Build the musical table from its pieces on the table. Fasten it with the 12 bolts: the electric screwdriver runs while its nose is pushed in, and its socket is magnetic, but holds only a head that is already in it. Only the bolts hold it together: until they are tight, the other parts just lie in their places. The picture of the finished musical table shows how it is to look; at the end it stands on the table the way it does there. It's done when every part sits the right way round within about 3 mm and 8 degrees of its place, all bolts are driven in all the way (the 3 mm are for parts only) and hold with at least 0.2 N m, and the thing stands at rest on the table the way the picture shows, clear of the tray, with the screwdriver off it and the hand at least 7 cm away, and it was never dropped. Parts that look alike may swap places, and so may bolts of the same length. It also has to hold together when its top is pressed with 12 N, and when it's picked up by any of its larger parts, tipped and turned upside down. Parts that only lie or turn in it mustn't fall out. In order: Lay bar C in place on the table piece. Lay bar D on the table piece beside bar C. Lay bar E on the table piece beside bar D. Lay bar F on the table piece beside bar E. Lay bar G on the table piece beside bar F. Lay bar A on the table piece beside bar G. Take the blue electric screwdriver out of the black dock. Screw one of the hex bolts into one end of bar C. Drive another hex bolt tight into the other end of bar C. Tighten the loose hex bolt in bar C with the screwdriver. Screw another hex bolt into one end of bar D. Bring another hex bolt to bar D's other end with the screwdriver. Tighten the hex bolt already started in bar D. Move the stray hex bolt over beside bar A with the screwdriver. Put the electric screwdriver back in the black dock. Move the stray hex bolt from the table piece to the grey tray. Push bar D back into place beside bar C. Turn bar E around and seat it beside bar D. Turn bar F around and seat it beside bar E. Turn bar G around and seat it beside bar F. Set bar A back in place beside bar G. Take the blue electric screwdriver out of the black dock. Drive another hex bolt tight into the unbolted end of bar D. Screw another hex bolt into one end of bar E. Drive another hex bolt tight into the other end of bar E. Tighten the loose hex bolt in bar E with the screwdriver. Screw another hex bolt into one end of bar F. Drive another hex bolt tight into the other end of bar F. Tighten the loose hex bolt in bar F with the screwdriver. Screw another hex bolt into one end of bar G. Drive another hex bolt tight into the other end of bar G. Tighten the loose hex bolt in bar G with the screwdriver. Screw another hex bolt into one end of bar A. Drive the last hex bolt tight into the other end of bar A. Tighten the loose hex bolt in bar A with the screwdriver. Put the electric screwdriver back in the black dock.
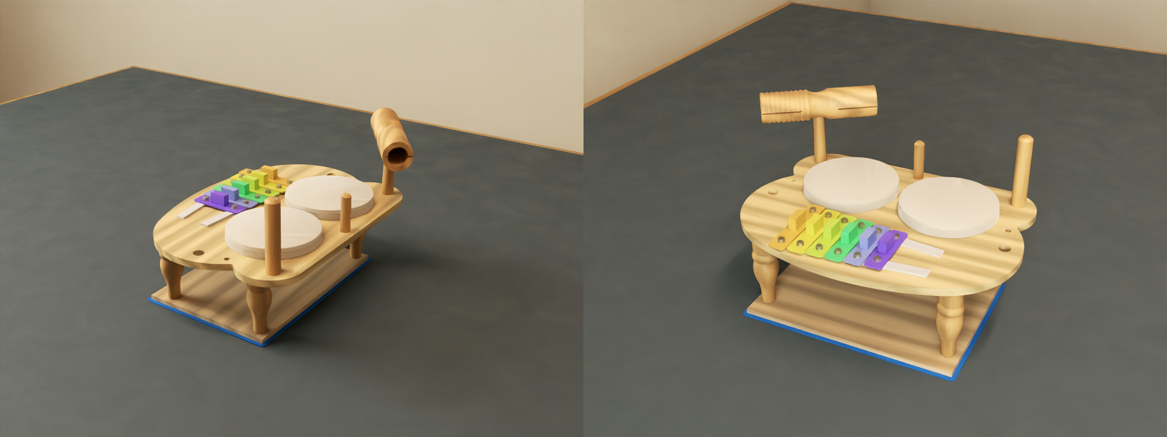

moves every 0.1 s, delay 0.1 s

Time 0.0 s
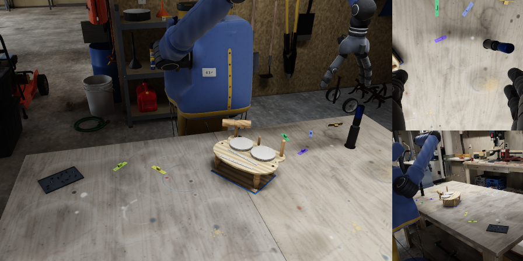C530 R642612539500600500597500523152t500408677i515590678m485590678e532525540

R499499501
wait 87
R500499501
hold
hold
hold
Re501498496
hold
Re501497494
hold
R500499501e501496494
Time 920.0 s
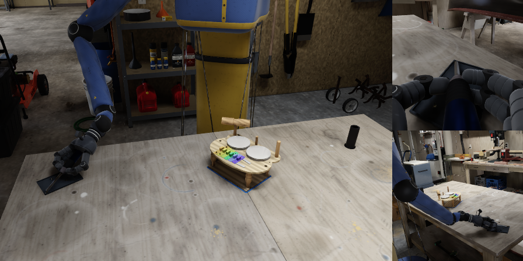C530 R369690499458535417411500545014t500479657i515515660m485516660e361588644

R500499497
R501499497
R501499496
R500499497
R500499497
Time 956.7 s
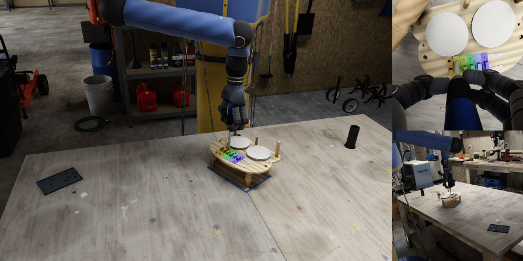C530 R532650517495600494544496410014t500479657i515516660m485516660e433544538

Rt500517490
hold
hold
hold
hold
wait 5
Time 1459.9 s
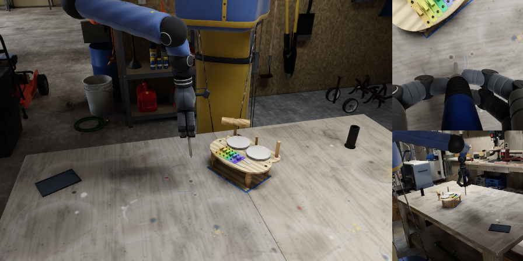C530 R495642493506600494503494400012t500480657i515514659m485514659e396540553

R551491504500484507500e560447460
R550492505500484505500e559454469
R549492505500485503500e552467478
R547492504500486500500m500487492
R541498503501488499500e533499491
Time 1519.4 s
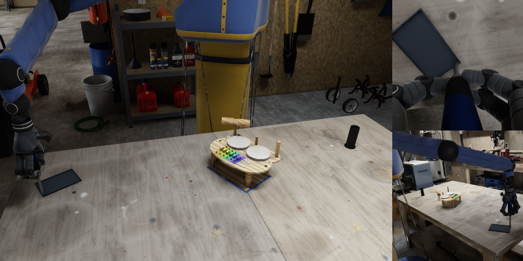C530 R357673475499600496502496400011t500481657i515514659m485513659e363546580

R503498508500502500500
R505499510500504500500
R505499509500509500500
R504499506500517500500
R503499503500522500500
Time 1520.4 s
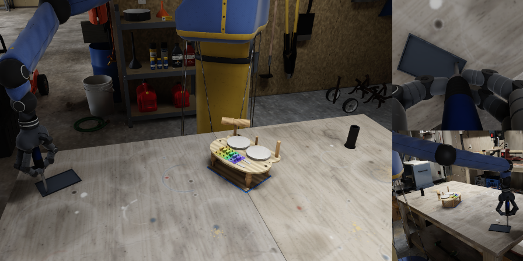C530 R360673479497600497447496415011t500481657i515514659m485513659e361551585

R502498498500520500500
R501498496500512500500
R500497494
R501497494500501501500
R501497495i500488494
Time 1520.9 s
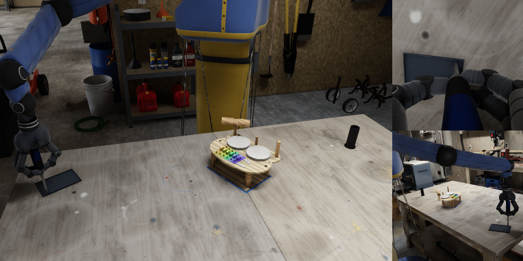C530 R360673477497600498428496431011t500481657i515514659m485513659e364552583

R500497496
R498497498
hold
hold
hold
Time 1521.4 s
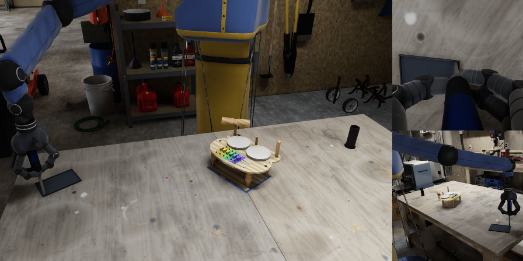C530 R359673475496600498428496431011t500481657i515514659m485513659e365552581

hold
Rm500488494
hold
R501495501500501500500
R501490503500504500500
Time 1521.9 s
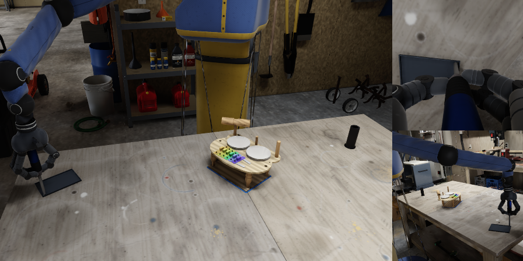C530 R359673475496600498428495431011t500481657i515514659m485513659e365552581

R501488506498509499500
R499491510495513496500
R497496515491516493500
R496500518487517492500
R496502520484517491500
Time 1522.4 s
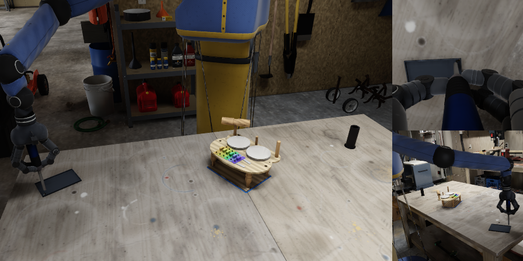C530 R358670480501599489414495450011t500481657i515514659m485513659e354555598

R498501521483517491500e470514567
R500502521482517493500
R503505521481517494500
R505506521480517495500
R508507521479517496500
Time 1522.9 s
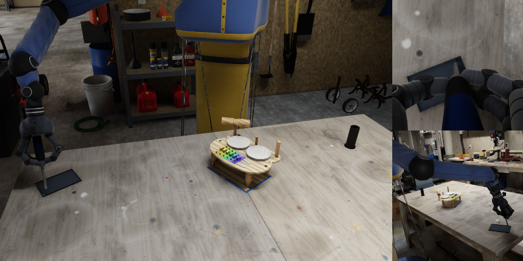C530 R357672488505592460403495478011t500481657i515514659m485513659e343561627

R510508519479517497500e494512552
R512509517480517499500
R513509516480517500500
R514510514480516502500
R514511513480516503500
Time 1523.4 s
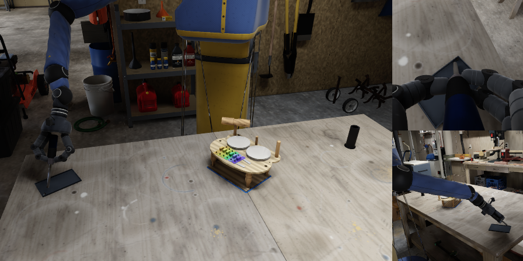C530 R362676497490572432401497512011t500481657i515514659m485514659e340568653

R514512511482516504500t500514492
R514513510483516505500e522541500
R515513507484515506500
R514512505486513506500
R511511504489510505500
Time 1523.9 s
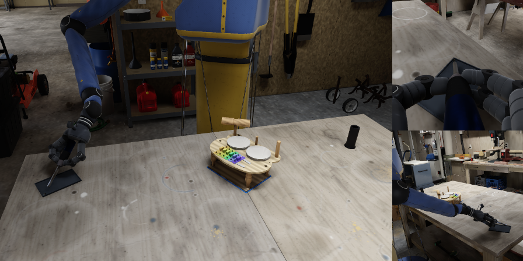C530 R368682501464547419408499540011t500481657i515514659m485514659e350586657

R509507503492508505500
hold
R504501501498502502500
R500499501
hold
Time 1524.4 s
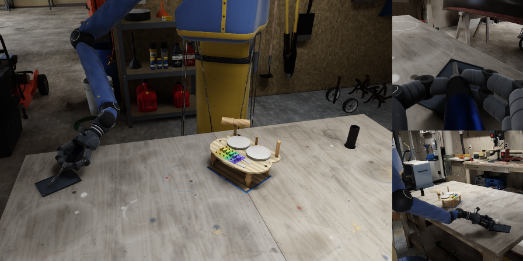C530 R370686502453536419413499550011t500481657i515514659m485514659e359599654

hold
hold
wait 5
R502498500
hold
hold
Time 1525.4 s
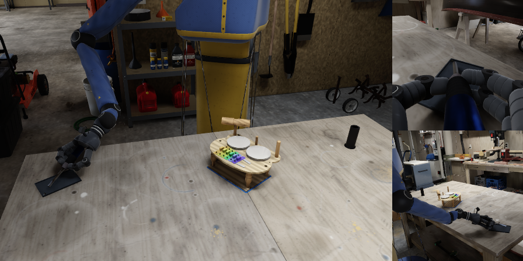C530 R371686502453535419413498550011t500481657i515514659m485514659e359600653

R501498501m500488493
Ri500487493
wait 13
R501498498
R500498496
R500499495
R500500496
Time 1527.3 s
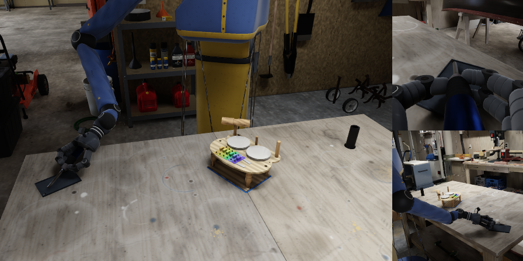C530 R370687501453535419414499550011t500481657i515514659m485514659e360600653

R499500497e499498495
R499500497
R499500498
R501499499
R501499500t500514493
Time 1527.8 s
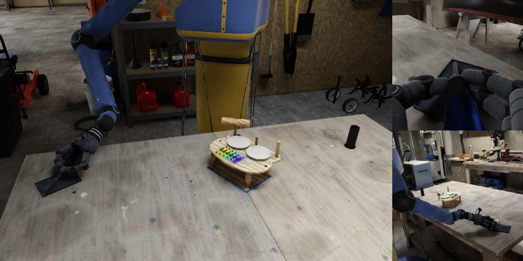C530 R370688499453535419413498550011t500481657i515514659m485514659e360600651

hold
R502500501
R502500500
R501500500
hold
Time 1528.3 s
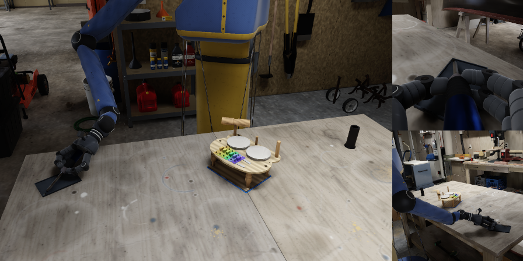C530 R370689499453535419413499550011t500481657i515514659m485514659e361601651

R501499501
R501500501
hold
R501500501
R501500500501500499500
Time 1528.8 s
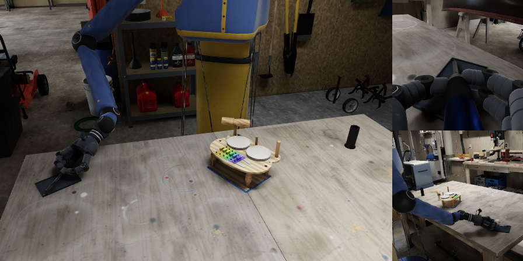C530 R370690499453535419413499550011t500481657i515514659m485514659e361601650

R501498501500500500500
R501497501500500500500
hold
hold
R502497500501500500500
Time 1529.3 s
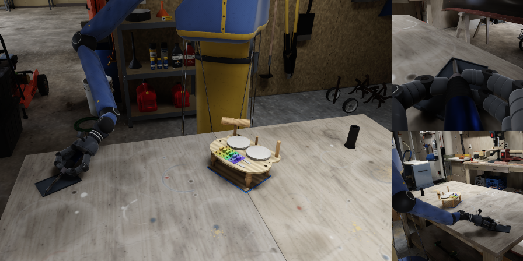C530 R369690499453535419413499550011t500481657i515514659m485514659e361602651

hold
hold
R501498501
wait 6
Rm500487492
hold
hold
hold
R501498499
R500498498
R499498497
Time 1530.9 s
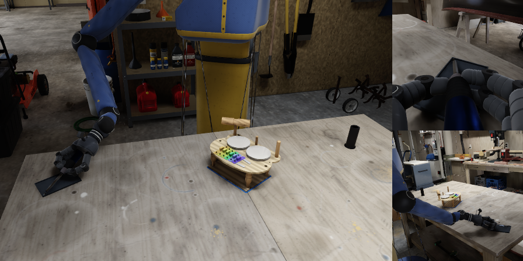C530 R370690498453535419413499550011t500481657i515514659m485514659e361601650

R499499497
R499499497
R499499497
R500499497
R501499497
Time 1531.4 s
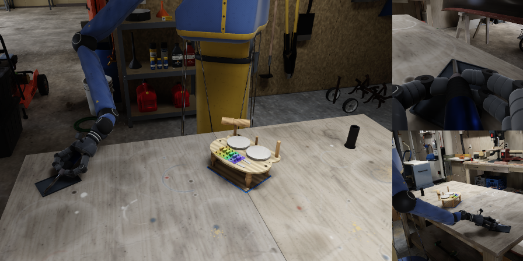C530 R368690497453535419414499550011t500481657i515514659m485514659e361602650

R502499497
R503499497
hold
R502498498
R502498498
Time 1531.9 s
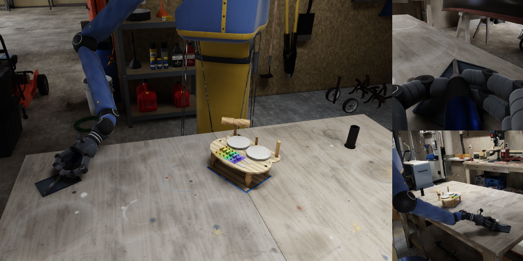C530 R369690496452535419414499550011t500481657i515514659m485514659e362603649

R502498497501500499500
R500498497
R499499497
R498499498
R498499497
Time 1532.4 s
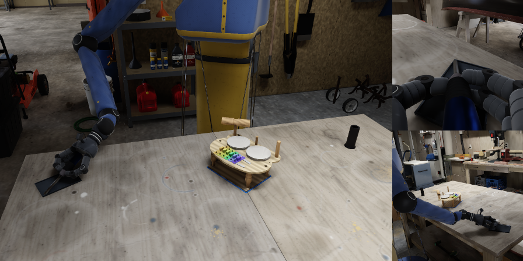C530 R370690495452535419414499551011t500481657i515514658m485514659e362603649

hold
R499499497
Ri500487494
R499499497
hold
